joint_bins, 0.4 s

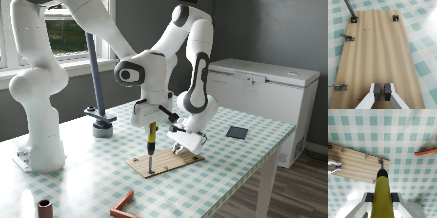R joints 20 -9 11 153 2 36 28, 422 -154 192, 1 0 -100, 0 -100 0, 29. L joints 1 32 32 137 73 26 28, 407 46 23, -23 -63 -74, -94 34 -1, 7. Camera 1085 -1031 635, -55 78 -31, 81 59 5

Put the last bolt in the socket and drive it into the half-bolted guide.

128 128 128 128 128 128 128 0 128 128 128 128 128 128 128 53
